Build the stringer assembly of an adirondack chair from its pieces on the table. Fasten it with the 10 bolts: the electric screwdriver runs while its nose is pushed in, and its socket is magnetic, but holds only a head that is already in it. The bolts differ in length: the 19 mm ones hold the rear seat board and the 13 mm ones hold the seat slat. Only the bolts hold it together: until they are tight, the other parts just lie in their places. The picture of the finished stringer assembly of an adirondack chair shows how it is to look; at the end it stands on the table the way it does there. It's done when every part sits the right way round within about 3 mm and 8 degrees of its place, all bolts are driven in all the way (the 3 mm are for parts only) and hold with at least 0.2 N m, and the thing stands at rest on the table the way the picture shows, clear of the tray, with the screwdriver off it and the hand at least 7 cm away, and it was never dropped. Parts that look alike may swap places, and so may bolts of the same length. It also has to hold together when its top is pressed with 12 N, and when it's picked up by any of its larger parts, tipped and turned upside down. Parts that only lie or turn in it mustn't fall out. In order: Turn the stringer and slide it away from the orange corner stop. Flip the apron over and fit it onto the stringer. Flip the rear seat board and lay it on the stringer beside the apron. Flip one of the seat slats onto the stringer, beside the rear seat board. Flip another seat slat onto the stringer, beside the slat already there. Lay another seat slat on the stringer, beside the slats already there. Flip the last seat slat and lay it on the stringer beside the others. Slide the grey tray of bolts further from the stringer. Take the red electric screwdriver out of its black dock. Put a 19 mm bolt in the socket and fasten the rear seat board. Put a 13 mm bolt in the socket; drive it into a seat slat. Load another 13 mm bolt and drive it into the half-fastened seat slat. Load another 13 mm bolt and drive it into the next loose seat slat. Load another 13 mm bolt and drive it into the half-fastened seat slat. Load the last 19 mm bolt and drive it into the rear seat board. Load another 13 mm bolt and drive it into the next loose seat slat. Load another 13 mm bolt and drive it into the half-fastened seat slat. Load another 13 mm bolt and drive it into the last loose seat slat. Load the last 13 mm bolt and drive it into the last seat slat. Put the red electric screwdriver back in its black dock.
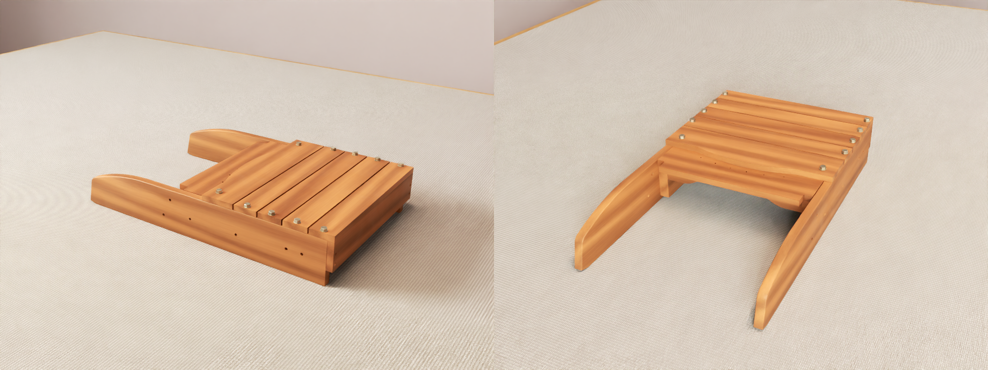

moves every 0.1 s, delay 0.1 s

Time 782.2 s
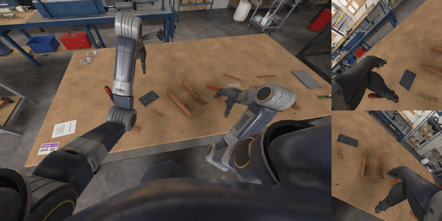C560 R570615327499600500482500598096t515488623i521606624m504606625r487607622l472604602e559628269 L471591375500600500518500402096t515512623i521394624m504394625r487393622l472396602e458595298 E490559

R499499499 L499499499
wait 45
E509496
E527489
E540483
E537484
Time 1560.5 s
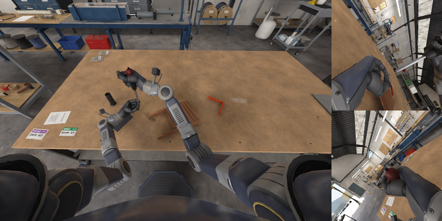C555 R444582347403497476476493597000t535566601i520539567m506537567r491532563l478531560e536623275 L461633352598479501501500400000t517459606i519446608m506455563r490457556l478458551e451631259 E500555

Rm499506491
Lt501494496i501506496r500500501l500500501
Rt498503499r498509492 Lt502489493i503511493m500500501r500501501
Ri500508488 Lt502485490i503514490
hold
Lt503484490i504515490r500499499
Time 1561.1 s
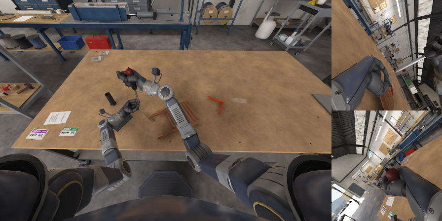C555 R444582347403497476476493597000t535565602i520539567m505537567r490532563l478531560e536623275 L461633352598479501501500400000t517458606i519446608m506455563r490458557l478458551e451631259 E500555

Li503515490m500500499
Rr499509492 Ll500500499
hold
hold
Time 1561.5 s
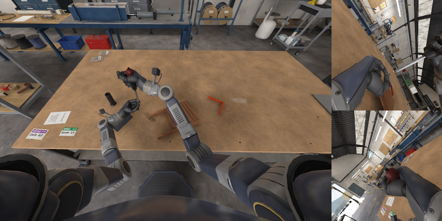C555 R444582347403497476476493597000t534565602i520539567m505537568r490532563l478531560e536623275 L461633352598479501501500400000t518458606i519446608m506455563r490457556l478458551e451631259 E500555

Ri501507488m500506491 Li503515489
Rr500509492
hold
Rt499504497i502507488
hold
Rm501506491
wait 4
Rm500506491r499509491
Ri501508489
hold
Rm499506491
Rt499503498r498509492
hold
hold
Ri501508488
Rl499510487
hold
hold
hold
Rr499509492
Rm500506491
hold
Rr500509491
hold
hold
hold
Rm501506491
Rr499509492
R501501498t500503498
R502503498i500508488
R502506499
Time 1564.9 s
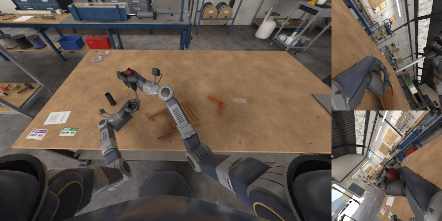C555 R444583347403497476476494597000t535565602i520539567m506537567r491532563l478531560e536624275 L461633352598479501501500400000t518458606i519446608m506455563r490457556l478458551e451631259 E500555

R502507499
R502506499t499503498m500506490
R502504499 L501498499
R501503499
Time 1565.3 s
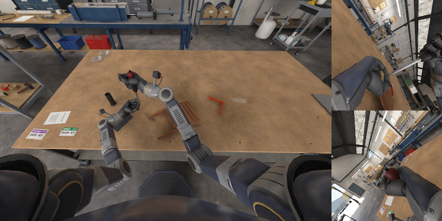C555 R444586347403497476476493597000t535565602i520539567m506537567r491532563l478531560e537624274 L461633352598479501501500400000t518458606i519446608m506455563r490457556l478458551e451631259 E500555

R501502498i501507488m499506491
R501502498
R500502498l500511487
R499503499
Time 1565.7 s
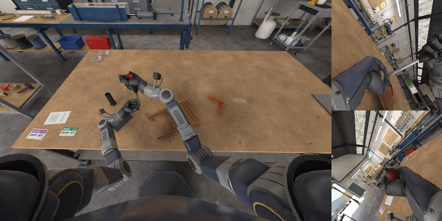C555 R445587347403497476476493597000t535565602i520539567m505537567r491532563l478531560e537625273 L461633352598479501501500400000t518458606i519446608m506455563r490457556l478458551e451631259 E500555

R499503498r498509492
R499503498
hold
hold
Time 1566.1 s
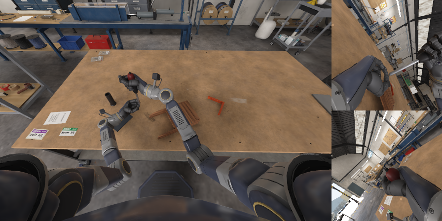C555 R444588347403498476476493597000t535565602i520539567m505537567r490532563l479531560e537625273 L461634352598479501501499400000t517458606i519446608m506455563r490457556l478458551e451631259 E500555

L501498499501500501500
Ri501508488l499510487
Rr499509492
Rm500506491 L501498499500500500500
hold
R500502498
R500504497
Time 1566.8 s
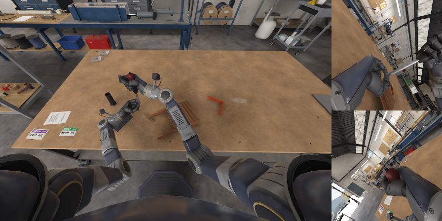C555 R444588347403498476476493597000t535565602i520539567m505537567r490532563l478531560e537625273 L461634352598480501501500400000t516458606i519446608m506455563r490457556l478458551e451631259 E500555

R499505497
R499505497t498503498i502507488r500509492
R499505498
hold
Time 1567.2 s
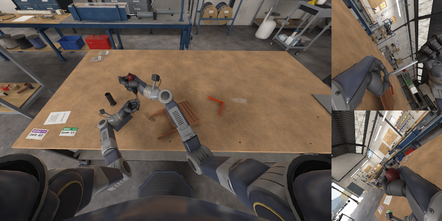C555 R443589347403499476476493597000t535565602i520539567m505537567r491532563l478531560e537625273 L461634352598480501501500400000t516458606i519446608m506455563r490457556l478458551e451631259 E500555

Rm501506491
R500502497
Lt504486490i503514490
Ri501508489 Lt504487491i503513491
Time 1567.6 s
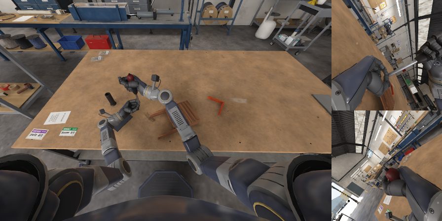C555 R443590347403499476476493597000t535565602i521538567m506537567r491532563l478531560e537625273 L461634352598480501501500400000t517458606i519447608m506455563r490457556l478458551e451631259 E500555

R501501497t499503498m500506491r498509491 L501497499t503487492i503513492m500500501l501500501
R501500498 Lt502489493i502511493r499501501
R502498499m499506491 Lt502491495i502509495m500500502l501500502
R503497499 Lt502493496m500500502r500501502l500501502
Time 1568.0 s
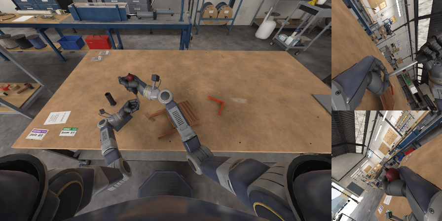C555 R443589346403499476476493597000t535565602i520539567m506537567r491532563l478531560e537625273 L461633352598480501501500400000t517457605i520448607m506455563r490457556l478458551e451631259 E500555

R502498499i500508489 Lm500500502
R502499499 Lt501492495i501509495r500500502
Rr499509492 Lt501491494i501509494
Lt501492495i501508495
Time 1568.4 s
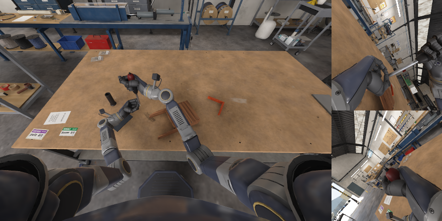C555 R444588347403499476476493597000t535565602i520539568m505537567r491532563l478531560e537625273 L461633352598480501501500400000t517457606i519448608m506455565r490458559l478459553e451631259 E500555

Lt501495497i501506497m500501501l501500501
Lt501497498i501504498m500501502r500501501
Lm500501503r500501502l501500502
hold
Ri501507488
L501499499t501496498m500499499r500500499
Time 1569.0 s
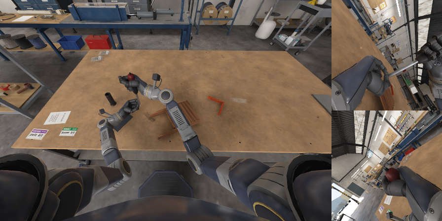C555 R444588347403498476476494597000t535565602i520539568m505537567r491532563l478531560e537625273 L461633352598480501501500400000t517457606i519448608m507457568r490459561l479460555e451631259 E500555

Rt499503499 L501502499t501495497i501505497m500499498r500499498l500500498
L501506499m500500497r500499497
L501509499t501496498i501504498m500500497
L501512499i500504498m500500497r500499497l500499498
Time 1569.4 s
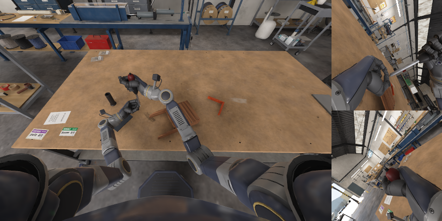C555 R444589347403498476476494597000t535565602i520539567m505537567r491532563l478531560e537625273 L461635352598480501501500400000t518457606i520448608m507456566r490458559l479460553e450631260 E500555

L501512499i500503498m500499498
R501499499500500499500i502508488 L501493499r500500499
Rt499503497
Lt501497498i500504498m500500501
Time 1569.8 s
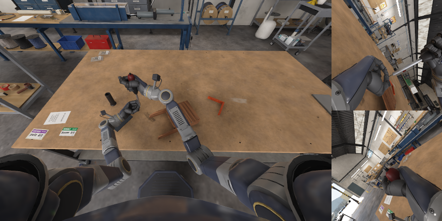C555 R444589347403498476476494597000t535565603i520539567m505537567r491532563l478531560e537625273 L461636352598480501501500400000t517457606i520448608m507455564r490457557l478459552e450631260 E500555

hold
Rt499503498
Rl500511488 L501504499i501503498
L501512498l500500501
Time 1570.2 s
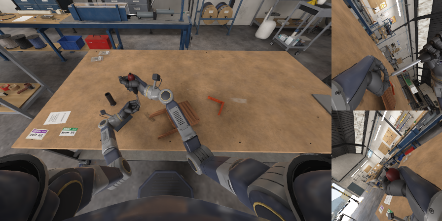C555 R444589347403498476476494597000t535565601i521539567m505537567r491532563l478531560e537625273 L461636352598480501501500400000t517457606i519448608m507455564r490458557l478459552e450631260 E500555

Ri501508489 L501513498t501497499m500500501r500500501
L501507499
Rm501506490r500509492 L501501499l501501501
Li500503498
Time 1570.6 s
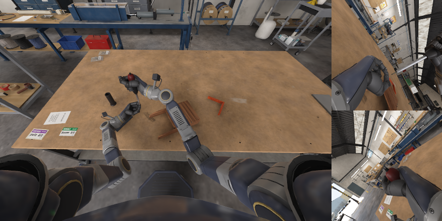C555 R444589347403498476476494597000t535565601i520539567m505537567r491532563l479531560e537625273 L461640352598480501501500400000t517457606i520448608m507455565r490458558l478459553e450631261 E500555

Rl499510488
hold
Lm500500501
Ri500508488m500506491r499509492
hold
Rt500503499
Rm499506491
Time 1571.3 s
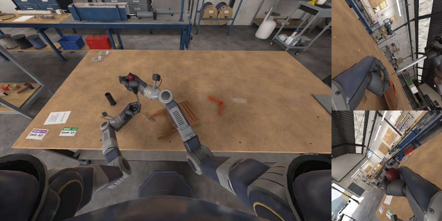C555 R444589347403498476476494597000t535565602i520539567m506537568r491532563l478531560e537625273 L461640352598480501501500400000t517457606i519448608m507455566r490458558l479459553e450631261 E500555

Lr500500501
Rr498509491
hold
Ri501507488l499510487
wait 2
Rt499504497
hold
Rr499509492
hold
Rm500506490
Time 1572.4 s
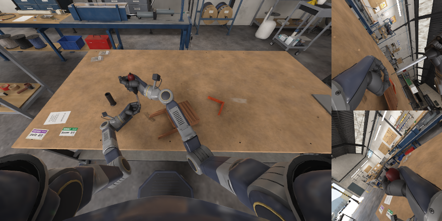C555 R444589347403498476476494597000t535565602i520539567m505537568r490532563l478531560e537625273 L461640352598480501501500400000t517457606i519448608m507455566r490458559l479460553e450631261 E500555

hold
Ri502508489
R501498498 L500499499
R501497498r500509492 L498499499
R502496498 L495499498
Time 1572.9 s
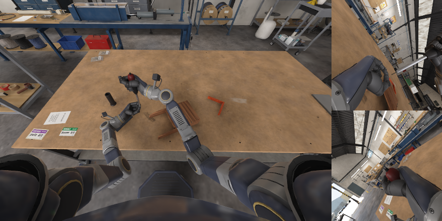C555 R444588346403498476476494597000t535565602i520539567m505537567r491532563l478531560e537625273 L461640352598480501501500400000t517457606i519448608m507455566r490458559l479460553e450631261 E500555

R505494498m501506491l500511487 L492499498
R511495497 L490499499
R520498494 L488499499500500501500
R529501491i501508488 L490499497500500505500
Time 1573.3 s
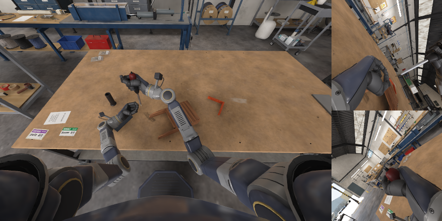C555 R447587346403498476476494597000t535565602i521539567m506537567r491532563l479531560e538625273 L457640351598480501501500400000t517457606i519448608m507455566r490458559l479460553e449630263 E500555

R536503489t498504498r499509492l499510487 L497499493501501511500
R541506488m500506491 L506499488501502517500t501498499r500501500
R543507488 L514499485501502524500t501500499i500500499m500501503r500500502l500500502
R544507488i500508488m499506491r498509492 L520498482501503529500t501504500i500497500m500501505r500499503
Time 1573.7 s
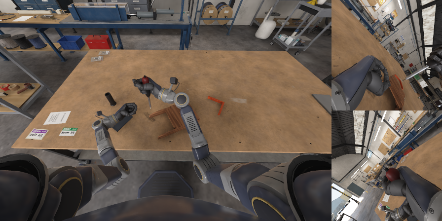C555 R463589342403498476476494597000t535565602i520539567m506537567r491532563l478531560e544629265 L457641348600500499499500400000t517457606i519448608m507456566r490458559l479460553e448631260 E500555

R543506488 L523499480502503532500t500506501i499495500m500499505r500501506l500501505
R543507488 L524500480502502533500t500507501i499495500m500499504r500502504
R543508488 L525500480501502533500m500500502r500502503l501501503
R543508488 L528501480500501532500i500498500m499500502l500500502
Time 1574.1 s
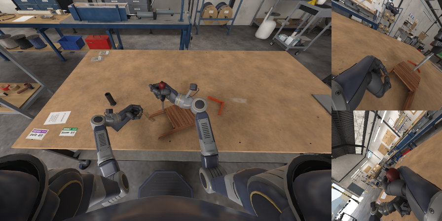C555 R482593337403498476476494597000t534565602i520539567m505537567r490532563l478531560e549632257 L466643340588547496495500400000t517463606i518443608m507455572r490459565l479461558e450633248 E500555

R543508488 L532504480499498531500r500500501l500500501
R542508488500499501500 L535506479498494530500m500500502
R539508488i501507488 L537508479498491528500m500501501
R536507489 L537510480498490526500
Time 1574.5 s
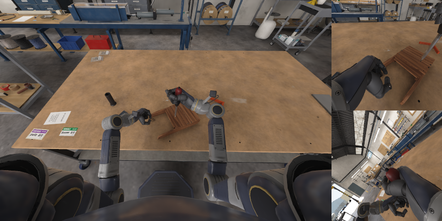C555 R500597333403497476477494597000t534565602i520539567m505537567r490532563l478531560e552633249 L479646331558581498501496400001t517465606i519442608m506456574r490460566l479461559e448633235 E500555

R530509491t499503497 L538511481497489525500
R523511493 L538512482497488525500
R516513495i502507489r500509491 L536512483498488524500
R509516497 L534513484499489522500
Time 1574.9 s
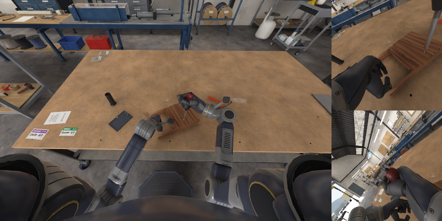C555 R512601330403497476476494597000t534566601i520539567m505537567r490532563l478531560e552633246 L495652324524597500519495402001t517465606i519442608m506457574r490460566l479461559e445633237 E500555

R503517498501500499500 L526513487499491518500
R500516499t499503499 L517514492499494512500
R499512499m500506491 L508514496499497506500
R499508499 L502513498
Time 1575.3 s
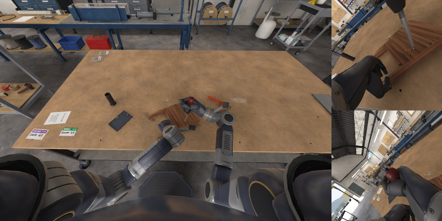C555 R514609330403497476476493597000t535565602i520539567m505537567r491532563l478531560e552633244 L504658319501600500531500405001t517465606i519442608m506457574r490460566l479461559e451633248 E500555

Rr499509492 L499510498
Ri501508489 L499506498
L499503499
hold
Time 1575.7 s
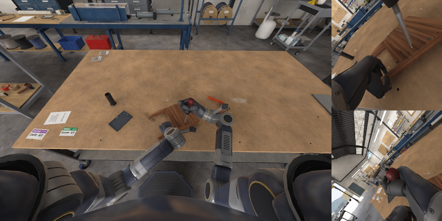C555 R514610330403497476476493597000t535565602i520539567m505537567r491532563l478531560e552633244 L504662319500600500531500405001t517465606i519442608m506457574r490460566l479461559e452633248 E500555

Rl500510488
R499500499
hold
hold
Rr498509492
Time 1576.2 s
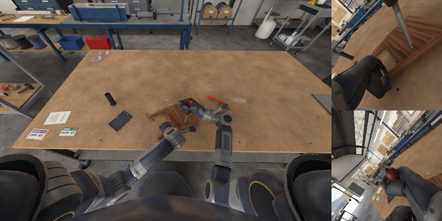C555 R514610330403497476476493597000t535565602i520539567m505537567r491532563l478531560e552633243 L504662319501600500531500405001t517465606i519442608m506457574r490460566l479461559e451633248 E500555

hold
Rl499510488
Ri501508489
hold
hold
Rt500504497r499509492
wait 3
Rt499503498
Rm501506491
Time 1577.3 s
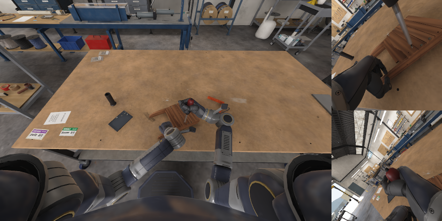C555 R514610330403497476476493597000t535566602i520539567m506537567r491532563l478531560e552633243 L504662319501600500531500405001t517465606i519442608m506457574r490460566l479461559e451633248 E500555

Rr500509492
hold
Rl500510488
Rm500506491
hold
hold
hold
Ri500507488m499506491r499509491
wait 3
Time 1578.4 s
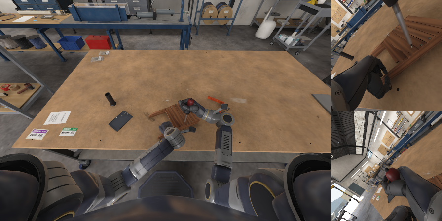C555 R514610330403497476476493597000t535566602i520539567m505537567r491532563l478531560e552633243 L504662319501600500531500405001t517465606i519442608m506457574r490460566l479461559e451633248 E500555

Rt499503499r498509492
Rl500509488
hold
R498499498
R495501497i501508489
R492503496m500506491
R491504496r499509492
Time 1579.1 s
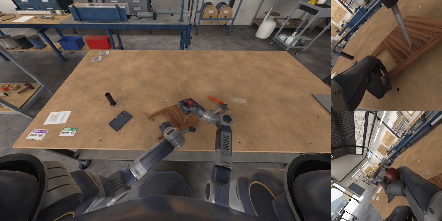C555 R513611329403497476476493597000t535565603i520539567m505537567r490532563l478531560e552633243 L504662319501600500531500405001t517465606i519442608m506457574r490460566l479461559e451633248 E500555

R493503497t498503497
R495503497
R498502498
R499501499t499503498i502507489
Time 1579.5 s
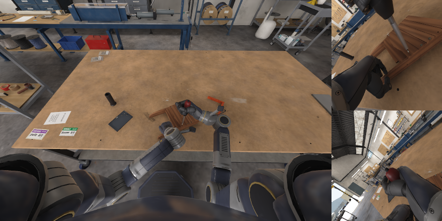C555 R510613328403497476476493597000t534565602i520539567m505537567r490532563l478531560e552633241 L504662319501600500531500405001t517465606i519442608m506457574r490460566l479461559e451633248 E500555

Rr500509492
hold
hold
hold
hold
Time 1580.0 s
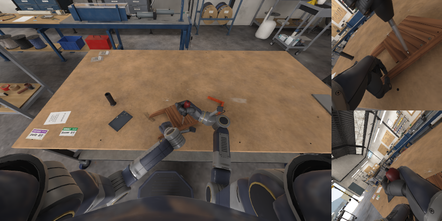C555 R510613328403497476476493597000t534565601i520539567m505537567r491532563l478531560e552633241 L504662319501600500531500405001t517465606i519442608m506457574r490460566l479461559e451633248 E500555

hold
Rm501506491
hold
Rr499509491
hold
Ri501508489m500506491
hold
Rr498509492
Rt500503499
Rm499506491
Ri500507488
R500499500
Rt499503498
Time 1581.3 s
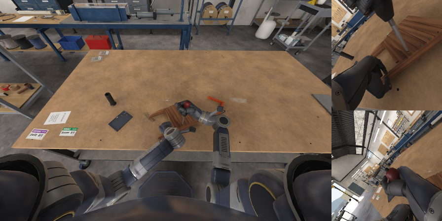C555 R510613328403497476476493597000t535565602i520539567m505537567r490532563l478531560e552633241 L504662319501600500531500405001t517465606i519442608m506457574r490460566l479461559e451633248 E500555

R500499501
hold
R499499500r499509492
hold
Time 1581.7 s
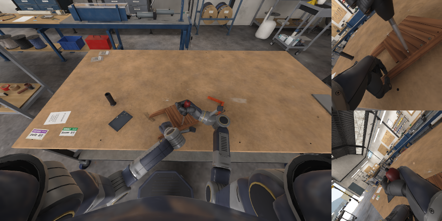C555 R510613329403497476476493597000t535565602i520539567m505537567r490532563l478531560e552633241 L504662319501600500531500405001t517465606i519442608m506457574r490460566l479461559e451633248 E500555

Ri501508489m500506491
Rt499503497
Rr500509492
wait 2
Ri502507489
Rt499503499
Rl499509488
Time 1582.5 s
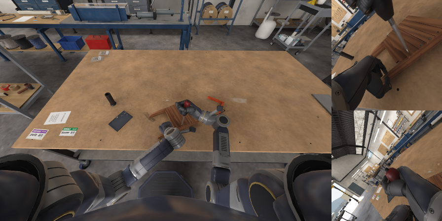C555 R510613329403497476476493597000t535565602i521539567m505537567r491532563l478531560e552633241 L504662319501600500531500405001t517465606i519442608m506457574r490460566l479461559e451633248 E500555

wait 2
Rr499509491
hold
Rl500509488
Ri501508489m501506491
Rr498509492
R499499499
R499500499
Ri500508489m500506491
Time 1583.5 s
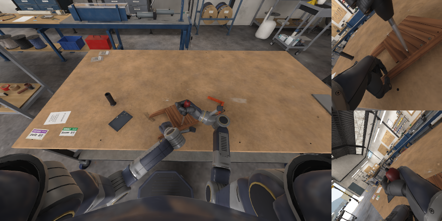C555 R510613329403497476476493597000t535565602i520539567m506537567r491532563l478531560e552633241 L504662319501600500531500405001t517465606i519442608m506457574r490460566l479461559e451633248 E500555

R499501499
R499502499
hold
R499500499
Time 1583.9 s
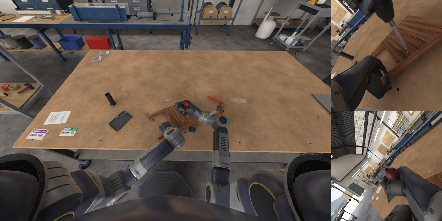C555 R510614329403497476476493597000t535565602i520539567m506537567r490532563l478531560e552633241 L504662319501600500531500405001t517465606i519442608m506457574r490460566l479461559e451633248 E500555

Rm499506491
Ri501507488r499509492l501508488
hold
hold
Rl499511487
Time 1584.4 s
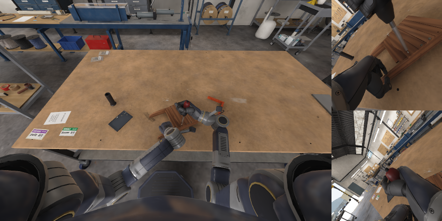C555 R510614329403497476476493597000t535565602i520539567m505537567r491532563l478531560e552633241 L504662319501600500531500405001t517465606i519442608m506457574r490460566l479461559e451633248 E500555

R500500498
Ri502507489r500509491
Rm500506491
R499500499
hold
